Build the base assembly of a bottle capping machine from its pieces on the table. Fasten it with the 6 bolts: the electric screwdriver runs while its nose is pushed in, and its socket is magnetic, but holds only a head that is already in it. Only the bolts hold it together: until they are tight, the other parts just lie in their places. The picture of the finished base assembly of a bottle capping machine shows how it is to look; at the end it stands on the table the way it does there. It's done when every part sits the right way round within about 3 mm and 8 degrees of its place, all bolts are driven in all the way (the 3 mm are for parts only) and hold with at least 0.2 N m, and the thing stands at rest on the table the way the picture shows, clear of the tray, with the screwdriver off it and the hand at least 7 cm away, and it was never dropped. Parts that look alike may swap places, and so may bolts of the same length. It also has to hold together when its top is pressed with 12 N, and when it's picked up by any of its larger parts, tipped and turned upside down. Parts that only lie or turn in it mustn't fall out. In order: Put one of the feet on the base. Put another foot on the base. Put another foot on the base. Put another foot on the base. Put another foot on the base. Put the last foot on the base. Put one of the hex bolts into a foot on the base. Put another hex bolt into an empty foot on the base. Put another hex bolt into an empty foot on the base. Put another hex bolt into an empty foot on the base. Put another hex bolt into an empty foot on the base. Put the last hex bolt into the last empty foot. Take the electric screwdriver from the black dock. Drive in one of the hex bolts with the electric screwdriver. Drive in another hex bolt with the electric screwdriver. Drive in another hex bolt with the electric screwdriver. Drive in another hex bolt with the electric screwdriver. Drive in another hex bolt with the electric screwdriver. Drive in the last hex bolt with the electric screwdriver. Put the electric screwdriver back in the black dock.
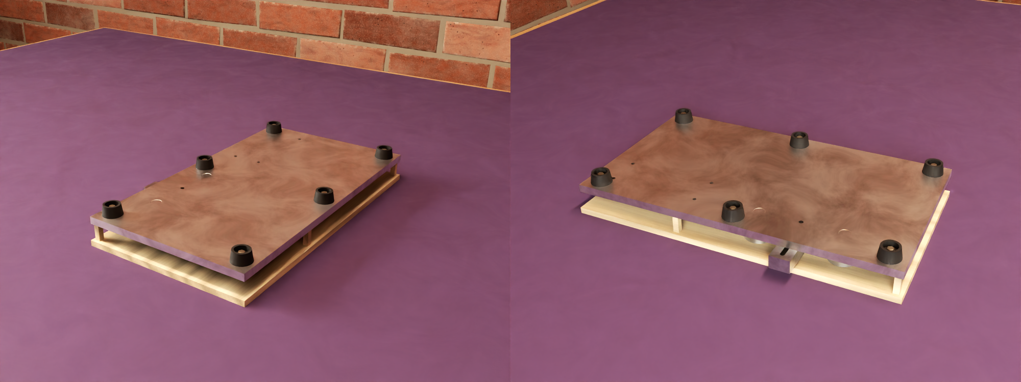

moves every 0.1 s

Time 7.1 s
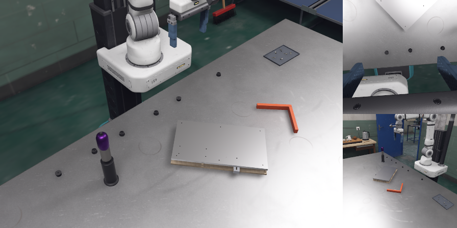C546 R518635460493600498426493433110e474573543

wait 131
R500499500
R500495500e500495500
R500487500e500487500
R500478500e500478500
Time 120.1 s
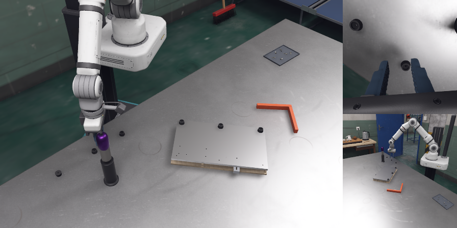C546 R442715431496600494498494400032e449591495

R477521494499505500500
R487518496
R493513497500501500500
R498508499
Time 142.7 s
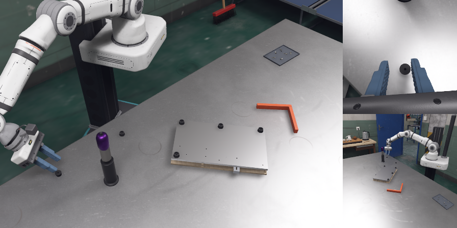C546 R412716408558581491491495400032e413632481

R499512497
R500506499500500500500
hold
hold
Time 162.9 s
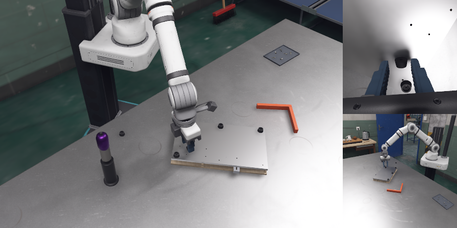C546 R515714426513599499539494408032e483602489

R499500500508501482500
R499501499508501482500
R500501499508502482500
R500501499508502482500
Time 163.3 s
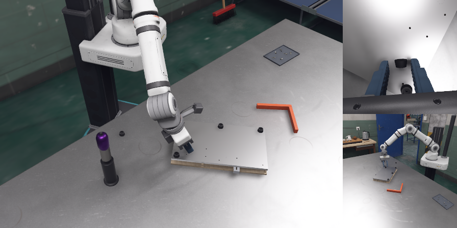C546 R515713426537593509536494407032e476606485

R500501499508501482500
R499501498507501482500
R499503499507501483500
R499502500505501487500
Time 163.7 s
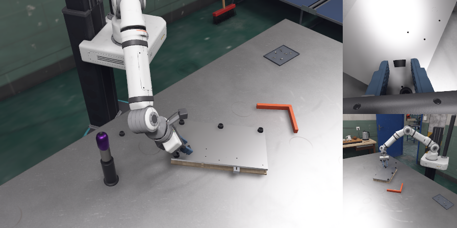C546 R514714425558580517534495406032e469613479

R500502500503501491500
hold
R500501500501500498500
hold
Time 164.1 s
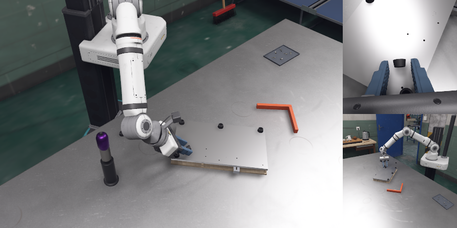C546 R514714425564574519533495406032e468615478

hold
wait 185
R500498500
R500496500
R500489500500500501540
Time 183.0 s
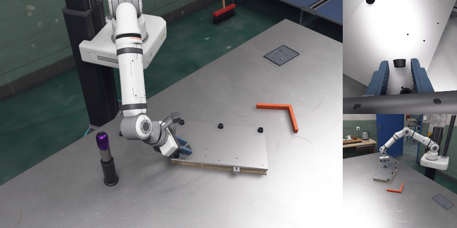C546 R514714425564574519533496406032e467615478

R500479501499501503540
R500471501497501506540
R498470502495502511540
R498473501494502515540
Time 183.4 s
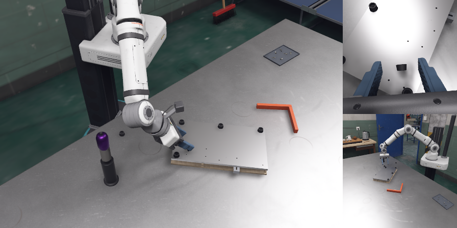C546 R514706425560578516532495405053e468606483

R499478501494503518540
R500484500494503519533
R500489499494503520500
R499491499493503520500
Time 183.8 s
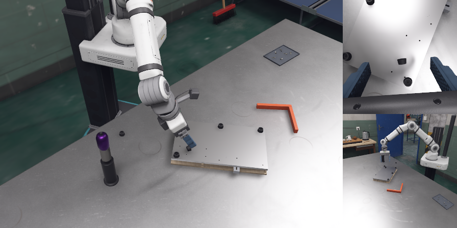C546 R514698426537593506529495404094e474597491

R499492500493503520500
R499493501494503519500
R500495501494503519500
R499497500494503520500
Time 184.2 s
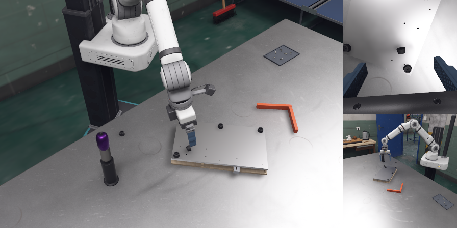C546 R514695426511599496526493404100e480593496

R499498501495503520500
R499500501495503520500
R499501501496503519500
R500501501496503516500
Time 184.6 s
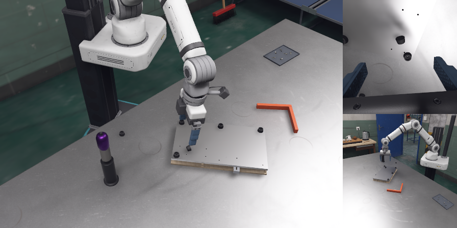C546 R514696426484598490524494403100e487594498

R500501500497502512500
R500501500498501507500
hold
R500500500500500501500
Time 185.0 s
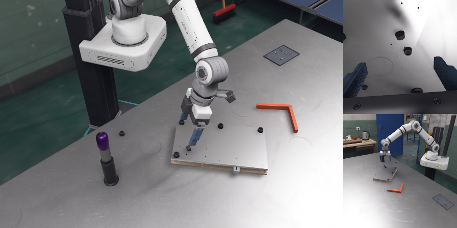C546 R515696426473595487522493403100e491596498

hold
hold
hold
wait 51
R500500500500500500460
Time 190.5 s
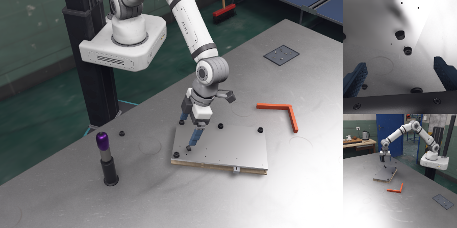C546 R515696426473595487522493403100e491596498

R500498500500500499460
R499496500500500497460
R499494500501499493460
R500493500503498489460
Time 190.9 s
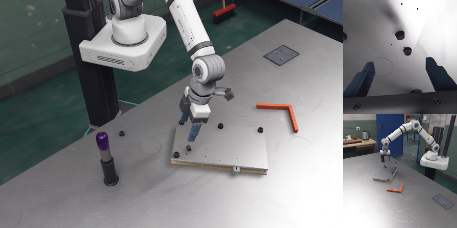C546 R515695426479597488523493403071e489594499

R501493500504497485460
R501495499505497483465
R500498500505497482500
R501501499505497481500
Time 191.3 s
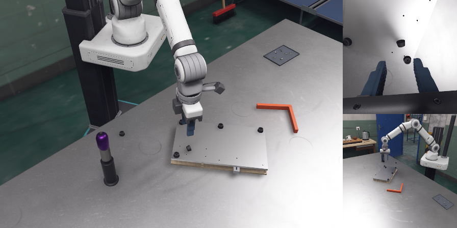C546 R515693426502600494525494404035e483592498

R501503500505497481500
R501504500506497481500
R501506499506497481500
R501508499506497481500
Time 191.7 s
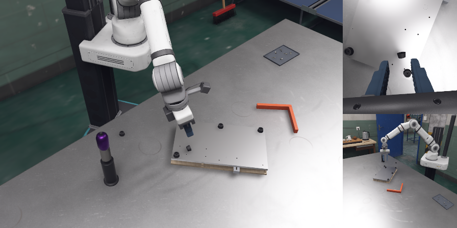C546 R515694426524597501528494404032e477593495

R501511500506497481500
R501513500506497481500
R500518499506497482500
R499522499506498482500
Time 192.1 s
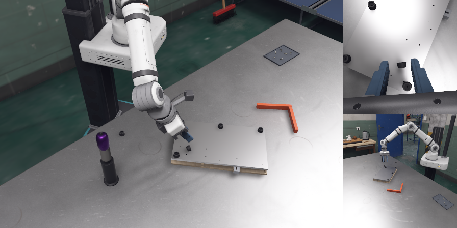C546 R514700425550586511531495405032e471600488

R499527499506498484500
R500530499505498487500
R501528499504498491500
R502522500502499495500
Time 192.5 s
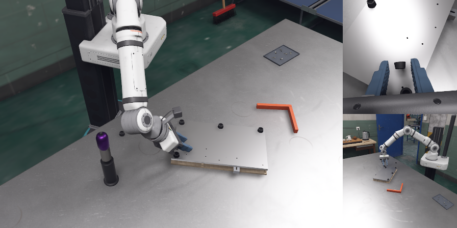C546 R514711425563575518533496406032e468612480

R501514501501500497500
R500509501
hold
R500501500
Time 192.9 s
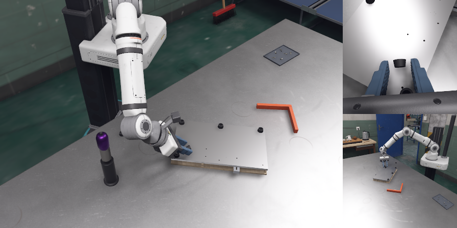C546 R514714425564574519533496406032e467615478

hold
hold
R500500500
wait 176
R500499500
R500496500
R500491500500500501540
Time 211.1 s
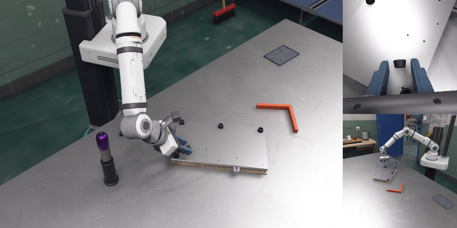C546 R514713425564574519532496406032e467615478

R499482501499500503540
R499474501498501505540
R498470501496502510540
R499472500494502514540
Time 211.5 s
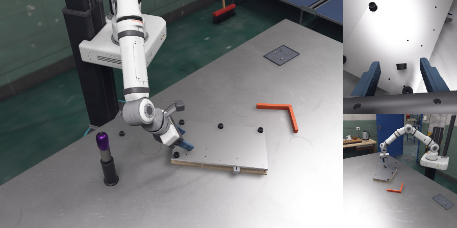C546 R514705425559579516531495405059e468607483

R500477500493502518540
R500484501494503519532
R500488500494503519500
R499491500494503519500
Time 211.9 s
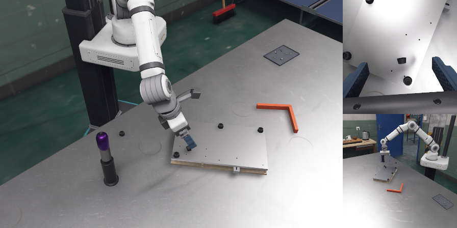C546 R514697426535593505529494404099e473597491

R499492500493503520500
R499494500494503520500
R499495501494503520500
R499496500494503520500
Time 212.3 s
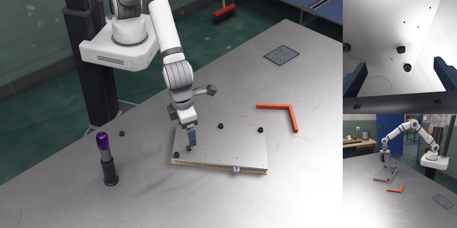C546 R514696426509600496526493404100e480593496

R500496501494503520500
R500498501495503519500
R499500501496503518500
R499501501496503517500
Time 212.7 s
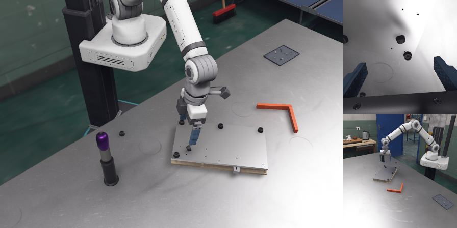C546 R514696426483598489523494403100e487594498

R500501501497502513500
R500501500498501509500
hold
hold
